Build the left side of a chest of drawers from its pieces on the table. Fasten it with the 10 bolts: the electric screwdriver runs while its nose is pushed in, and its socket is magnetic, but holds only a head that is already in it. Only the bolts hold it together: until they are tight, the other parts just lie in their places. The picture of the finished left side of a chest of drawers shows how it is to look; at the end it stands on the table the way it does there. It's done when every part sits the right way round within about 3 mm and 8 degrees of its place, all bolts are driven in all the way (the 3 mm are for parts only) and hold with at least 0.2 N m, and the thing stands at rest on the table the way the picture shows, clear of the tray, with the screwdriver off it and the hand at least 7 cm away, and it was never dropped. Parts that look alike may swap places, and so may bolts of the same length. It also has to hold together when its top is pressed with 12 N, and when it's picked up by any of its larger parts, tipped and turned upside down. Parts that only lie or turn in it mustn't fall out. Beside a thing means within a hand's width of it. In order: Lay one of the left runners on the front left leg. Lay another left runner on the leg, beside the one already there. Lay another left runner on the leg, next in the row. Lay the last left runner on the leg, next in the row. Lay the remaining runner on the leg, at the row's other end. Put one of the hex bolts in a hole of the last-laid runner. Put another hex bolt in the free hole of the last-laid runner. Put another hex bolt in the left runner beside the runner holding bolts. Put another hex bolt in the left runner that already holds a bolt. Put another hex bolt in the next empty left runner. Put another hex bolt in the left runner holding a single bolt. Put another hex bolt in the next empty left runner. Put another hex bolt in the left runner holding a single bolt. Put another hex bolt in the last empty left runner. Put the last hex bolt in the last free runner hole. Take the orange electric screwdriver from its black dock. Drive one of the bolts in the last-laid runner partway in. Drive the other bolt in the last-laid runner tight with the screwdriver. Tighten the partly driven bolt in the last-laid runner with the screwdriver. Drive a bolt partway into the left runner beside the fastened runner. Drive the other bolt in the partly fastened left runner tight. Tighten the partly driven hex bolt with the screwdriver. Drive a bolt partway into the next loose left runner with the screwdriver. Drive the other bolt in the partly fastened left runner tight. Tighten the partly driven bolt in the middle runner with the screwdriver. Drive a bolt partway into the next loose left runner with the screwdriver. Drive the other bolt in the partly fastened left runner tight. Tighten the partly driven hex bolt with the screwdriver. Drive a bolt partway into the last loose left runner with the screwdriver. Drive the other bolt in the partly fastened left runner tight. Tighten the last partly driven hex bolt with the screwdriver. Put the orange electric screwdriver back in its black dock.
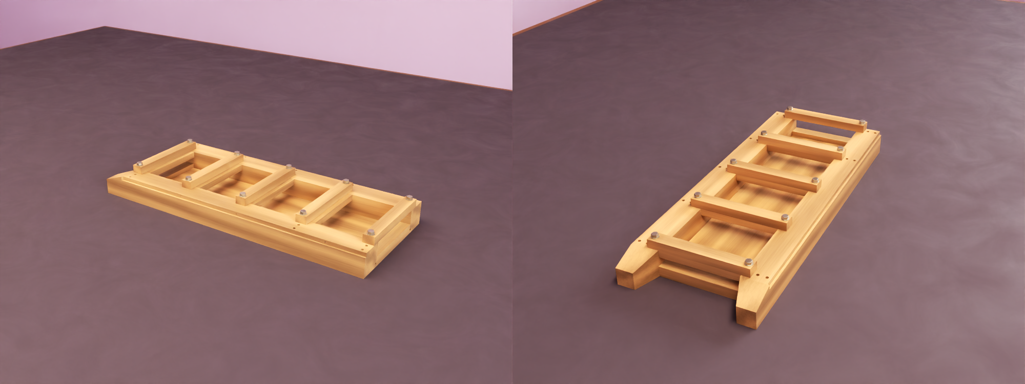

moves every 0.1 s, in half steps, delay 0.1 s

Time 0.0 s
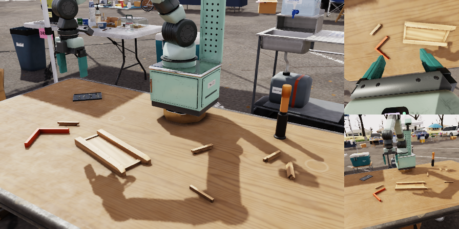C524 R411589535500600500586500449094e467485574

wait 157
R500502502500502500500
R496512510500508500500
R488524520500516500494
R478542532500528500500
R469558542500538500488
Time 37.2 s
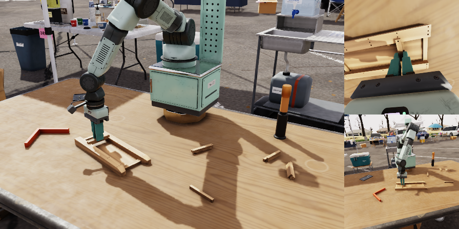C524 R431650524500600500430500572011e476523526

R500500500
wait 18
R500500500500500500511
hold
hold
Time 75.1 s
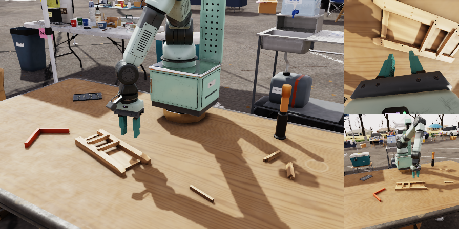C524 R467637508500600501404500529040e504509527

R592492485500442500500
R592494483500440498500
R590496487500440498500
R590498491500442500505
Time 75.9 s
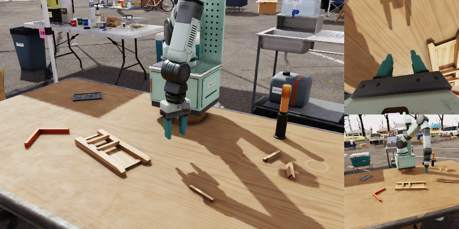C524 R507635503499600501418500442049e524503533

R592498497500440498500
R592500495500440498500
R594502497500442500500
R596502499500442500504
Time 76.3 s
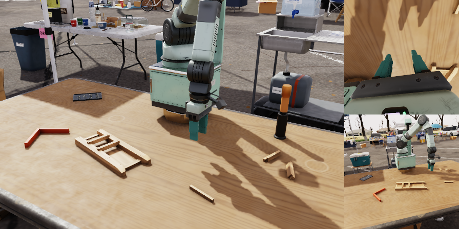C524 R527635502500600500452500412053e535503537

R600504501500440500500
R602506501500440500500
R606506505500442500500
R612506507500442500504
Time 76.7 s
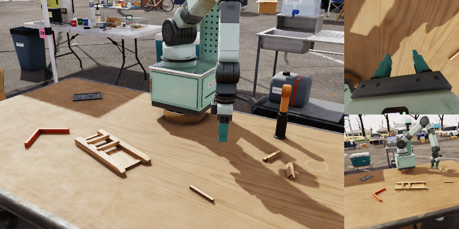C524 R548636502499600500495500400057e546505540

R610506503500444500500
R612506499500446498500
R606506499500450498500
R596508501500452500503
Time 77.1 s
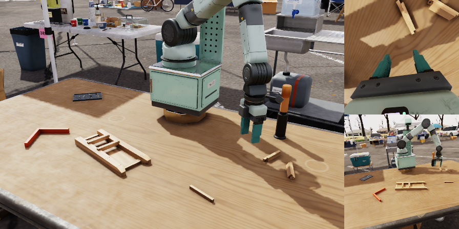C524 R573637502499600500537500407061e557510544

R582510505500458500500
R566512507500466500500
R542514505500480500500
R526516500500490498500
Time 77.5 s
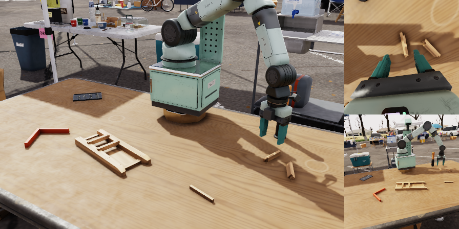C524 R591639503499600500564501423064e565516546

R512512500500494498500
hold
hold
hold
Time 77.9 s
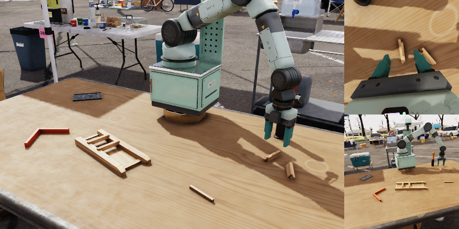C524 R594642504500600500568500427064e566518545

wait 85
R500504494500502500483
R502514484500504500500
R502526478500506500463
R502536474500508500500
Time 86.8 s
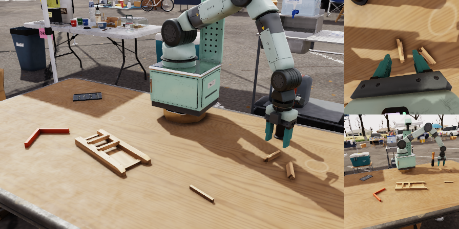C524 R594643502500600500567500426051e566520544

R500538478500508500488
R500530488
R502520496
hold
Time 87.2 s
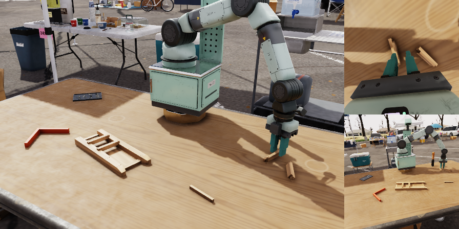C524 R594650498499600500564500423025e568528541

R500502500
hold
hold
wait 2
R500506500
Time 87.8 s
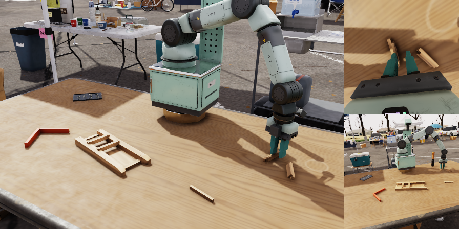C524 R594651498500600500564500423025e568529540

R500512500
R500512500
R502508500
R506506496
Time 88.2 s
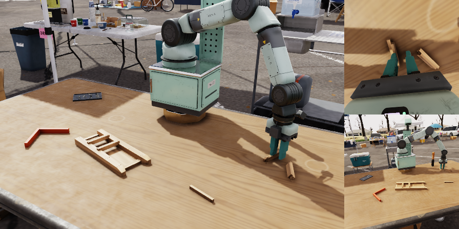C524 R595653498500600500564500423025e568530540

R508506490
R510506490
R510508490
R510508490
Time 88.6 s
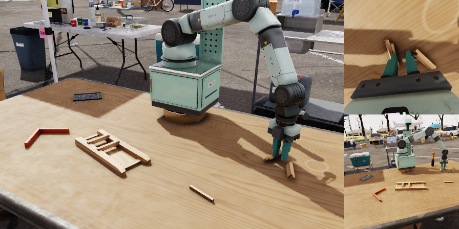C524 R596653495500600500564500423025e568531540

R508504490
R510490488
R504484494
R484488522
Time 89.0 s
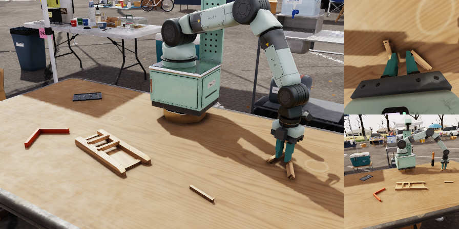C524 R598652493500600500564500423025e569533539

R467496540
R480496526
hold
hold
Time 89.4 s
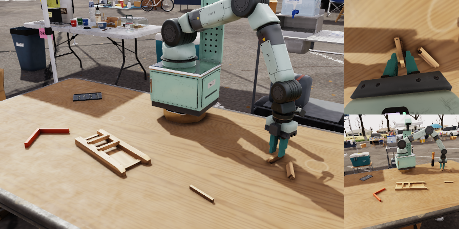C524 R594651498500600500564500423025e568527541

hold
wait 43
R500504502500500500504
R498510504
R498516504500500500507
